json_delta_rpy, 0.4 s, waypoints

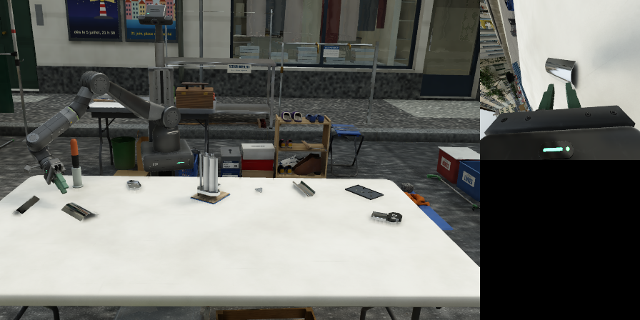R 519 -469 835, 68 47 -57, -47 -32 -82, 22. Base. Camera 2321 -213 1518, -92 25 -31, 26 97 2

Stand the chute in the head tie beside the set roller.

{"arm": {"position": {"x": 10.2, "y": 9.6, "z": -51.4}, "rotation": {"roll": -0.1, "pitch": -0.4, "yaw": -0.6}}, "base": {"forward": 0.0, "left": 0.1, "turn_left": 0.0}}
